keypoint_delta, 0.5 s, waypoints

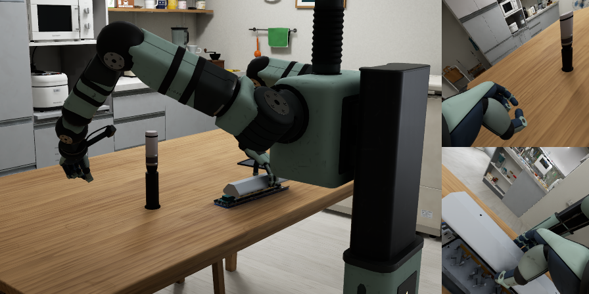R 146 505 1720, 7 100 7, 72 -1 -70, 62, tips 13 2 105, 18 76 105, 4 77 105, -10 77 102. L -329 402 1345, 29 93 24, 64 0 -77, 2, tips 14 -29 90, 15 -50 91, 6 -37 62, -9 -34 55. Base. Camera 1326, 0 23 97, 100 -1 0

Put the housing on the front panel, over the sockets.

R490500508511500490489500510t500511500i500494500m500496500r500499500 L500500500497500503502500496t500500500i500501500m500500500r500500500 B500500500
